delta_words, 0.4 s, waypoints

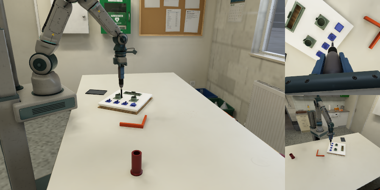R -125 345 1283, 2 100 1, 35 0 -94, 34. Base. Camera 569, 1 34 94, 100 -2 0

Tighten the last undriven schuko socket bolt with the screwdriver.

R left 1 down 24 away 1 close 34
